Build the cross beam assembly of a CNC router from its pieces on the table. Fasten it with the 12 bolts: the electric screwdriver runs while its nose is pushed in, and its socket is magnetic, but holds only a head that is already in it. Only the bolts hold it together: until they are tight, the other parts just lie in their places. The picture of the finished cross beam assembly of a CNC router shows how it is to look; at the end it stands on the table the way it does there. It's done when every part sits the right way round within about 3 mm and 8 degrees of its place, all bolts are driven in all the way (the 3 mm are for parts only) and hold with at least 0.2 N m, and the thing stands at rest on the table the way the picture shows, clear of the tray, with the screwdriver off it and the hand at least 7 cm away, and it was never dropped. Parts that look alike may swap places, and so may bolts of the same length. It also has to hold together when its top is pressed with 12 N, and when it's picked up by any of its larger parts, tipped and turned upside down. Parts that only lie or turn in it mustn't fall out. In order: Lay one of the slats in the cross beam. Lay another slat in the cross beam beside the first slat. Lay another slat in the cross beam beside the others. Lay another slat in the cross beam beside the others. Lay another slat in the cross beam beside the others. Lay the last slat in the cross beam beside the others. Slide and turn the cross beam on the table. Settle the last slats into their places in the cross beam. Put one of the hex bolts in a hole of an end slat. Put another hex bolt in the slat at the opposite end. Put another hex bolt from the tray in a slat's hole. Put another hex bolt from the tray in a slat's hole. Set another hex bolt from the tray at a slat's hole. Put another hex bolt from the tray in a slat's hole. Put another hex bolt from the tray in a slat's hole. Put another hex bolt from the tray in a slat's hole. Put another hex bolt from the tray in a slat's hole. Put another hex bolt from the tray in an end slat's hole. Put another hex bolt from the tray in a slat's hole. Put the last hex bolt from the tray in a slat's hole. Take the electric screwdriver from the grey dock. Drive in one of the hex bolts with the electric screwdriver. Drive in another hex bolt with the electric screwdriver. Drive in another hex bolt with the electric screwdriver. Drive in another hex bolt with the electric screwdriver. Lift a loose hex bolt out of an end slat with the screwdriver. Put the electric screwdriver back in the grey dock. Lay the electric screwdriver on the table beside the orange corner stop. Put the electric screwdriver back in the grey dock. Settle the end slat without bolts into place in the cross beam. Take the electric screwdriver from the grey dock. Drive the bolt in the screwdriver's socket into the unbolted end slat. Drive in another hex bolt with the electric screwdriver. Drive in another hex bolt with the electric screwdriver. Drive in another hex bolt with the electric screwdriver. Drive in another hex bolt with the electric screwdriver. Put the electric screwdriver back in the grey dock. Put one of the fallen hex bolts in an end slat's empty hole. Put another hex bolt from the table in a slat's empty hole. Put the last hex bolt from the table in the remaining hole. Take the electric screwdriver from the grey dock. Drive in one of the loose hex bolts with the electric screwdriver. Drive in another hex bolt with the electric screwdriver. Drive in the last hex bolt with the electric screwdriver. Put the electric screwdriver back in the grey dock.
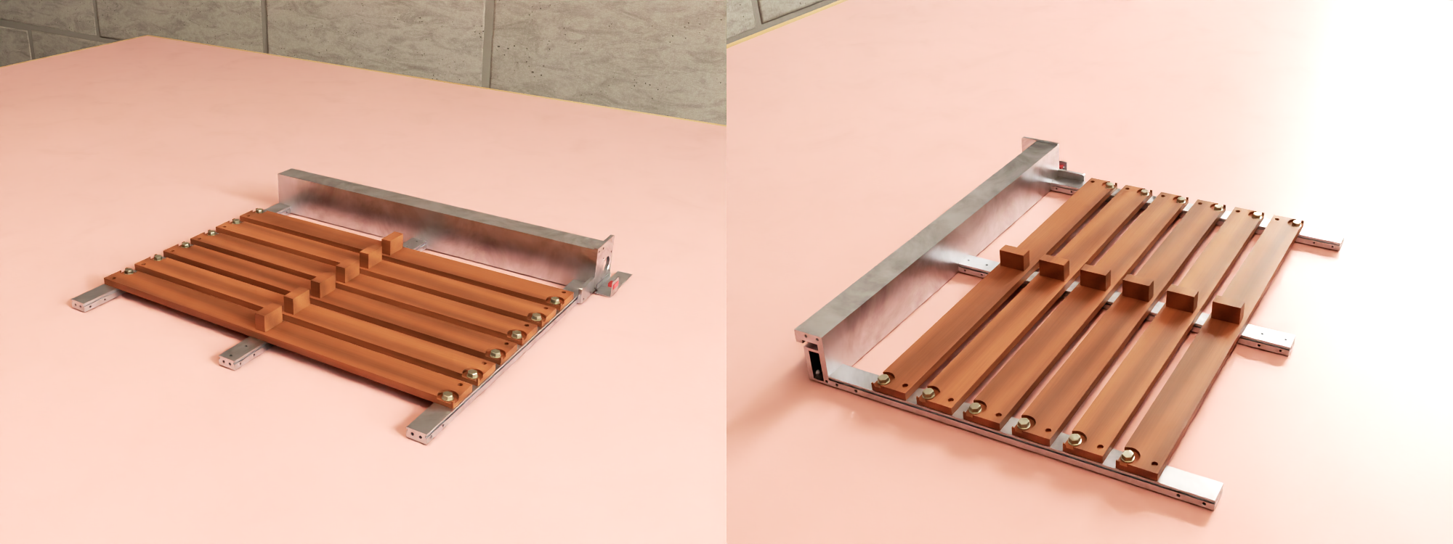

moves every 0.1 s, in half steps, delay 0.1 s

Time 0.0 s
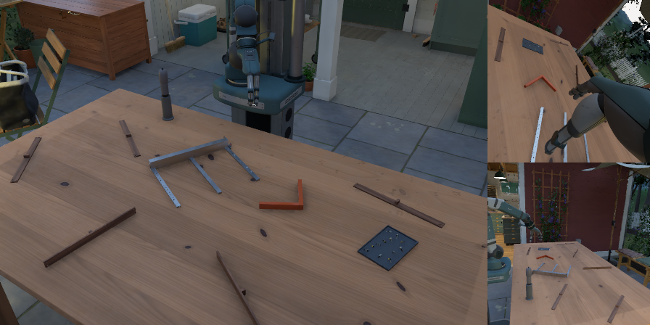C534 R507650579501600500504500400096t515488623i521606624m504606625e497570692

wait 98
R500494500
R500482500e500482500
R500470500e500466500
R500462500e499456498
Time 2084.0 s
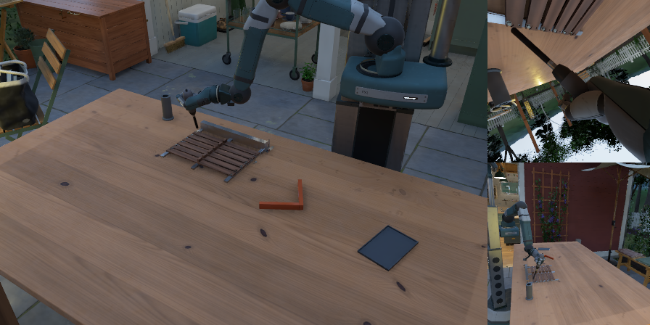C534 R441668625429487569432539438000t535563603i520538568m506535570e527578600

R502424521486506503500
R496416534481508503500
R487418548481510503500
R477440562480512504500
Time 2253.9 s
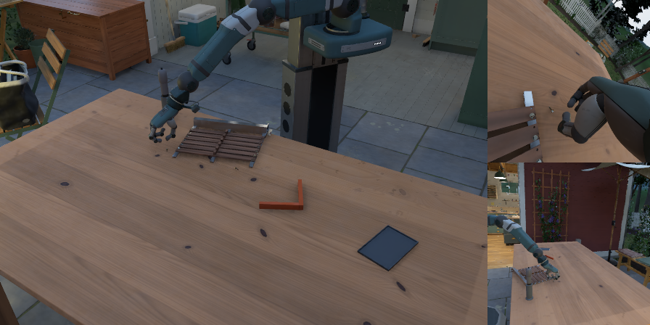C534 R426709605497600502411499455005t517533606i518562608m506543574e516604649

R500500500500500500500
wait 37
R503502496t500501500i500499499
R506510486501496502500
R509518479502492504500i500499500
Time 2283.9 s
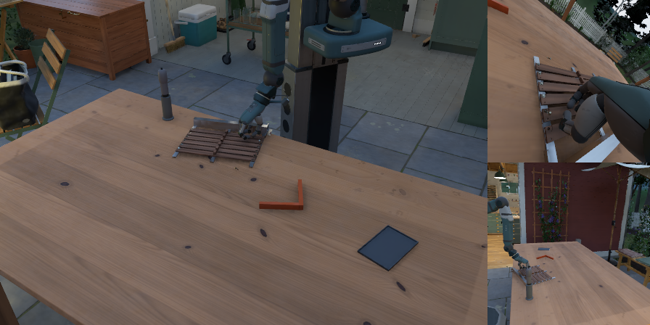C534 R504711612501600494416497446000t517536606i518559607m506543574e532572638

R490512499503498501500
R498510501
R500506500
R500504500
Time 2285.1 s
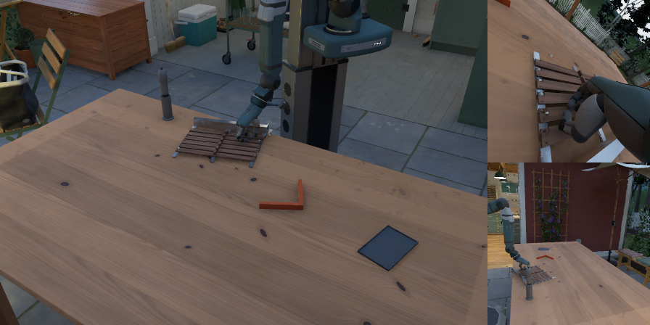C534 R502714612500600496417498444001t517535606i518558608m507544574e531574638

hold
R503498501t500497500i499503500
R508488498500498500500
R518478495500496500500i500503500
R530482493500494500500i500501500
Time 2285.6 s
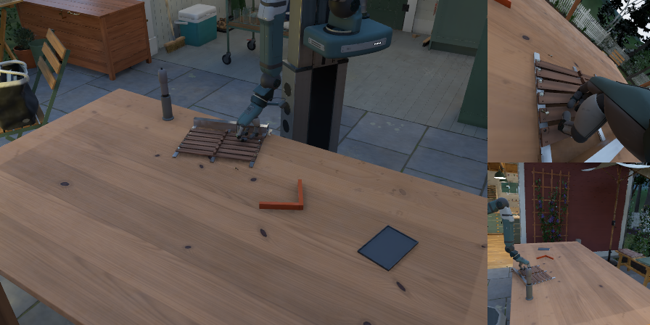C534 R503713612500600496417498444004t518533606i518560608m507544574e531573638

R535490493500494500500
R531496495500494500500
R522498495500496500500
hold
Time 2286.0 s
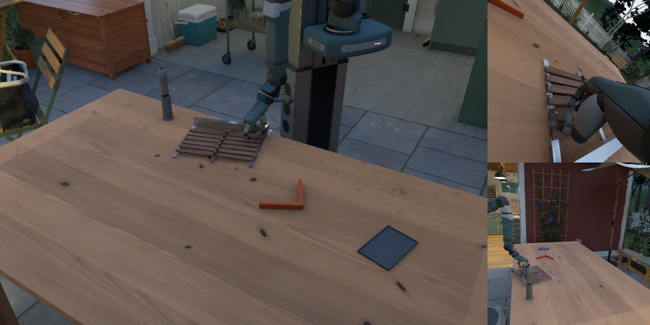C534 R509710611500600496420498440005t518532606i518561608m507544574e534570636

hold
hold
hold
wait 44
R504500495500498500500
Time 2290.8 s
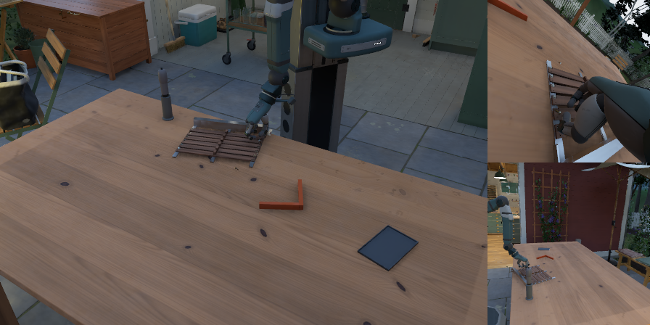C534 R511710610501600496420498440005t518532606i518561608m507544574e535570636

R511506487500496500500
R515512485500494500500
R509514491
R504514498
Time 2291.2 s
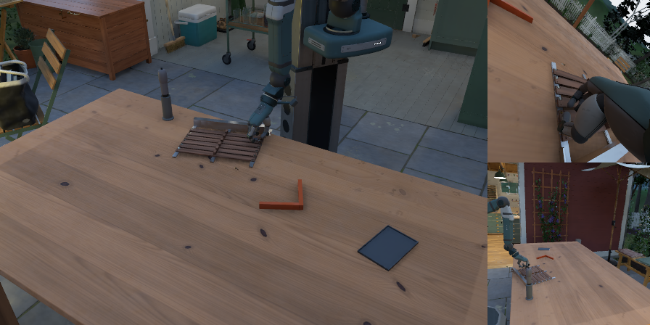C534 R513712608500600496422498437005t518532606i518561608m507544574e536572634

R502510499
R499506498
R499504498
R499502498
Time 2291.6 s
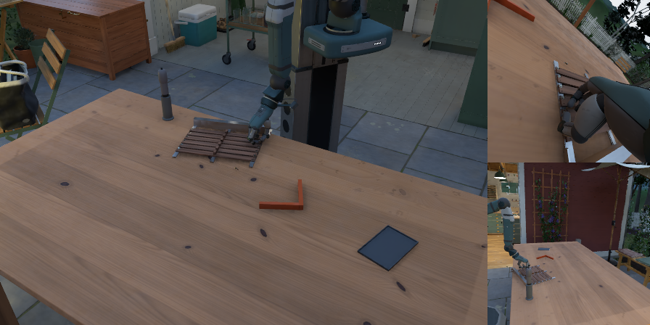C534 R513713608501600496422498437005t518532606i518561608m507544574e535573633

hold
hold
hold
hold
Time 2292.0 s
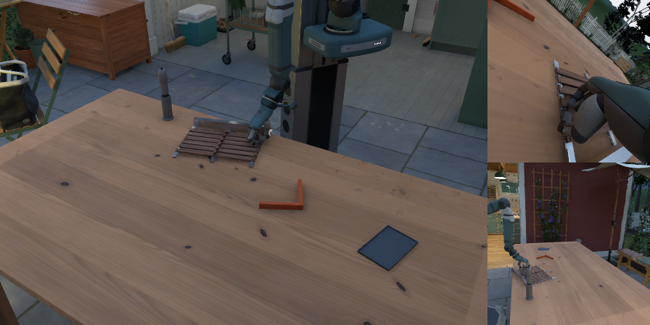C534 R513714607501600496422498437005t518532606i518561608m507544574e535574633

hold
Rt500501500i500499500
Rt500502499i500498499m500500498
Rm500500497
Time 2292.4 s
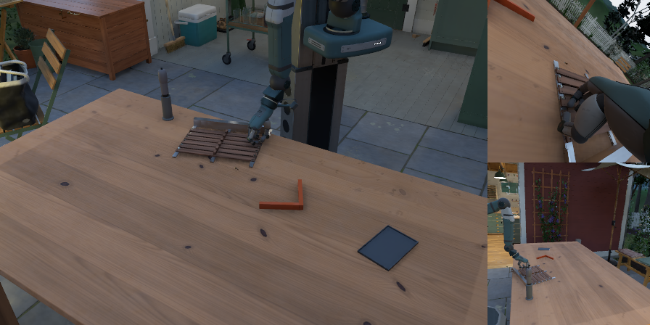C534 R513714607501600496422498437004t518533606i518561608m507544574e535574633

Ri500498499m500500497
Rt500501500m500500497
Rm500500497
Rt500501500
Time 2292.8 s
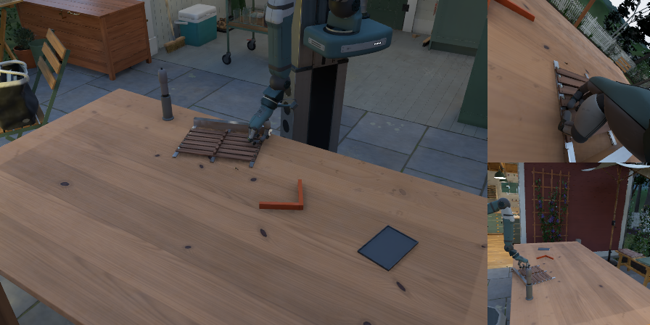C534 R513714607501600496422498437001t518535606i518559607m507544569e535574633

Ri500499500
Rt500501500
hold
Rt500501500i500499500
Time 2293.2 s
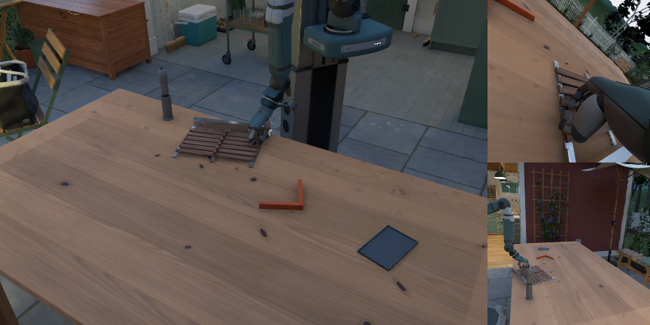C534 R513714607501600496422498437000t518536606i518558607m507544568e535574633

hold
Rt500501500
Ri500499500
hold
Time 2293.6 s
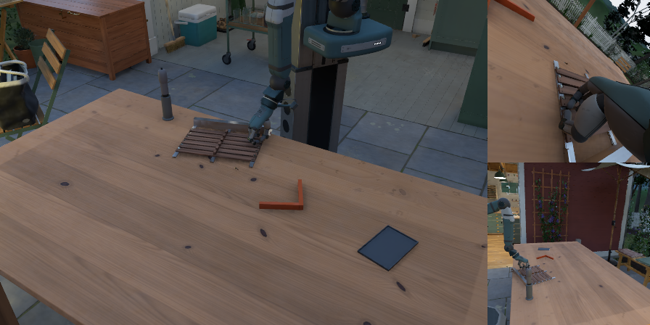C534 R513714607501600496422498437000t518536606i519557607m507544568e535574633

Rt500501500
hold
hold
Ri500499500
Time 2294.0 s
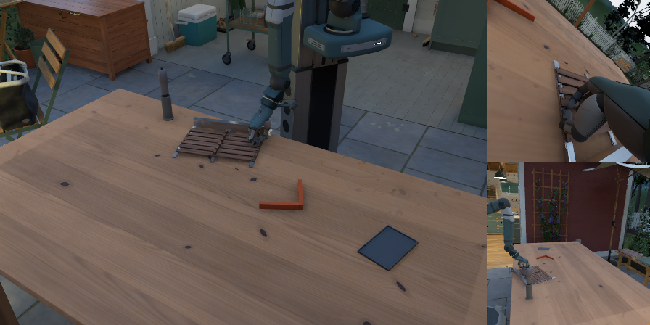C534 R513714607501600496422498437000t518537606i519557607m507544568e535574633

Rt500501500
hold
Ri500499500
hold
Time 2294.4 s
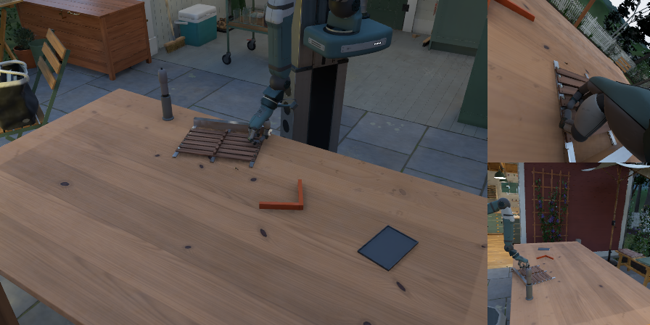C534 R513714607501600496422498437000t518538606i519556607m507544568e535574633

Rt500501500
Ri500499500
hold
hold
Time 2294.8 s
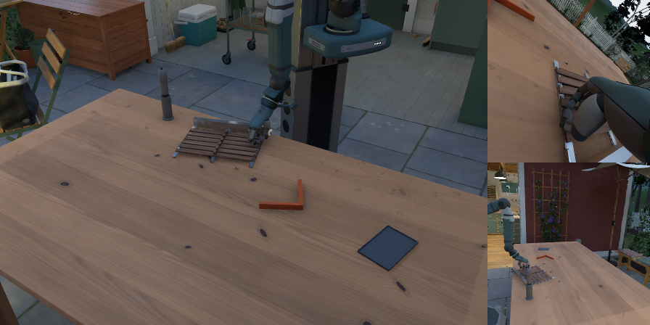C534 R513714607501600496422498437000t518538606i519555607m507544568e535574633

Rt500501500i500499500
hold
hold
Ri500499500
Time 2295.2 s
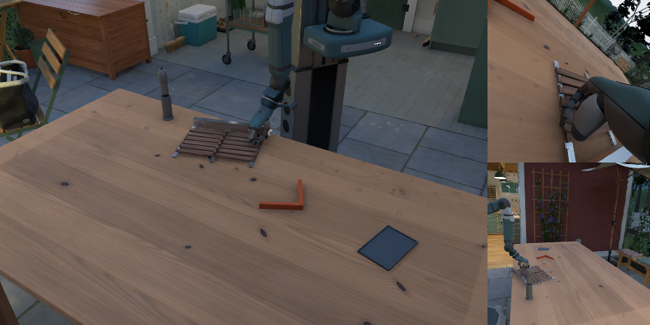C534 R513714607501600496422498437000t518539606i519555607m507544568e535574633

Rt500501499
hold
hold
Rt500501500
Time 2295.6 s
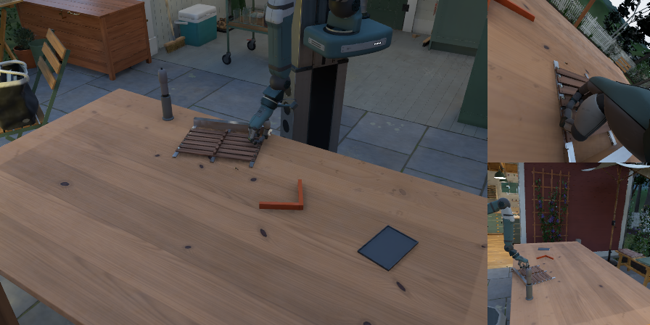C534 R513714607501600496422498437000t518539605i519554607m507544568e535574633

hold
hold
hold
hold
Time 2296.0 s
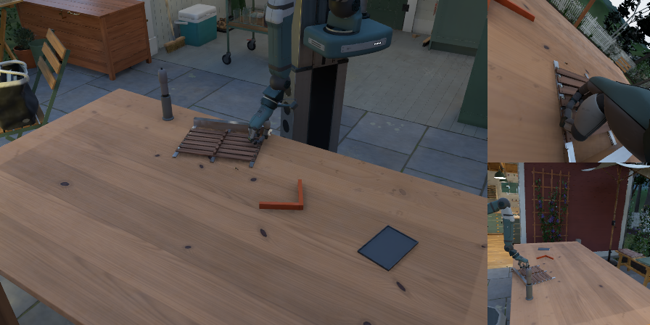C534 R513714607501600496422498437000t518539606i519554607m507544568e535573633

Ri500499499
hold
hold
Ri500499500
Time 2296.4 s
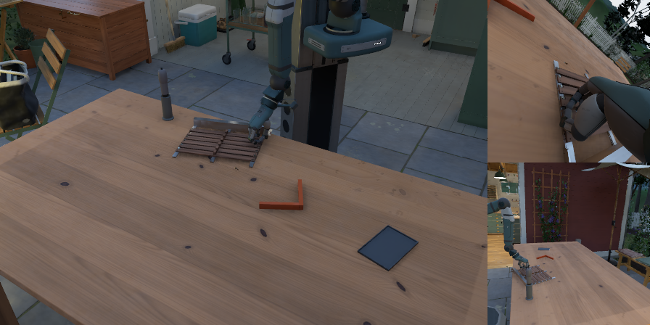C534 R513714607501600496422498437000t518539606i519554607m507544568e535573633

hold
hold
hold
hold
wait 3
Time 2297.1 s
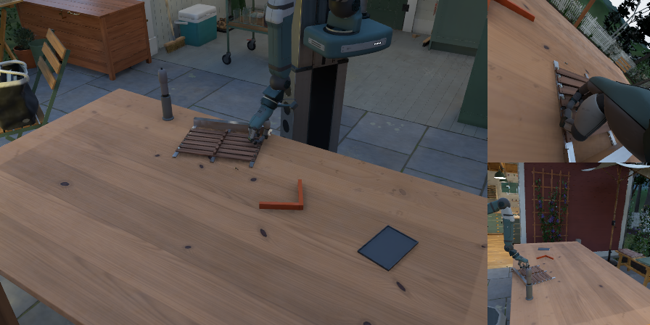C534 R513714607501600496422498437000t518539606i519554607m507544568e535573633

hold
hold
hold
hold
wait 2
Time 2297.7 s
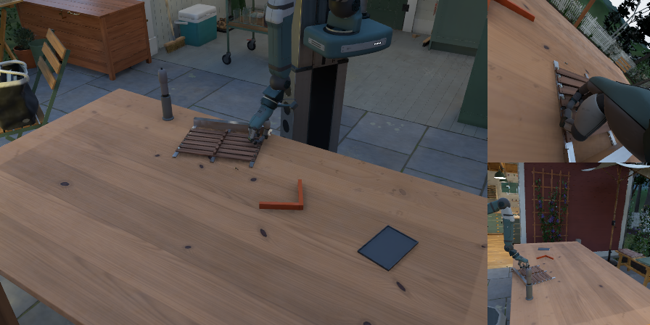C534 R513714607501600496422498437000t518539606i519554607m507544568e535573633

hold
hold
Rt500502499
hold
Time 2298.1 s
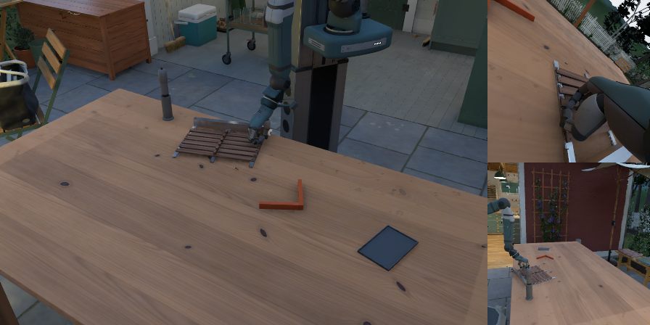C534 R513714607501600496422498437000t518539606i519554607m507544568e535573633

hold
hold
hold
hold
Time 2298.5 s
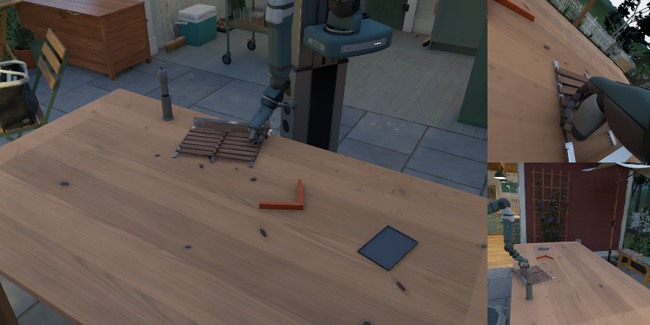C534 R513714607501600496422498437000t518539606i519554607m507544568e535573633

hold
hold
hold
hold
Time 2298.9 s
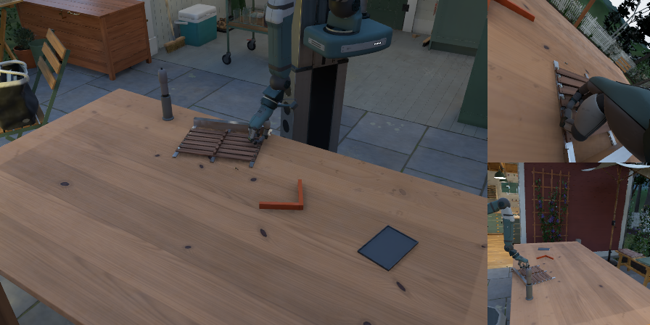C534 R513714607501600496422498437000t518539606i519554607m507544568e535573633

hold
hold
hold
hold
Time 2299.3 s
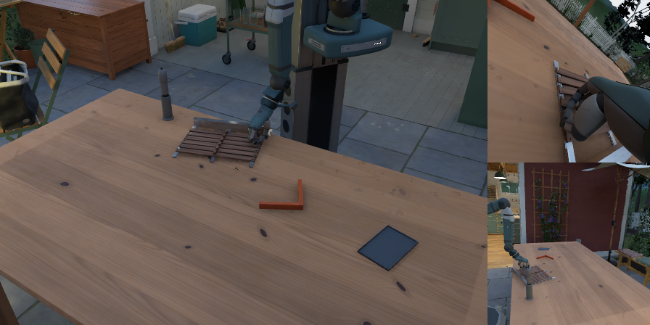C534 R513714607501600496422498437000t518539606i519554607m507544568e535573633

hold
hold
hold
hold
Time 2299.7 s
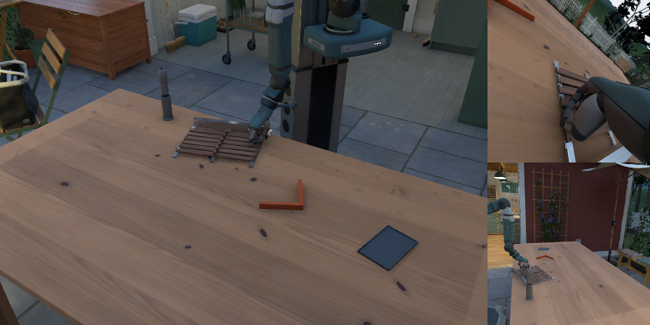C534 R513714607501600496422498437000t518539606i519554607m507544568e535573633

hold
hold
hold
hold
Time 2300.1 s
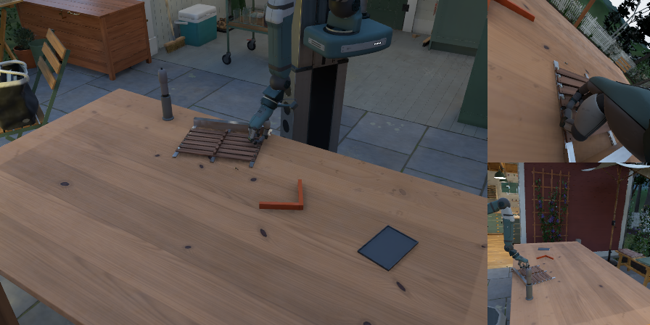C534 R513714607501600496422498437000t518539606i519554607m507544568e535573633

hold
hold
hold
hold
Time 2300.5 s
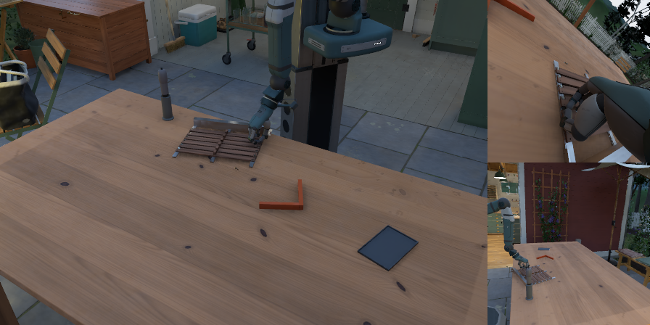C534 R513714607501600496422498437000t518539606i519554607m507544568e535573633

hold
hold
hold
hold
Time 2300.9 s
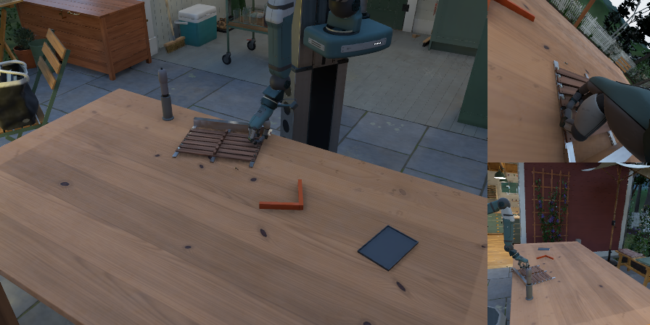C534 R513714607501600496422498437000t518539606i519554607m507544568e535573633

hold
hold
hold
hold
hold
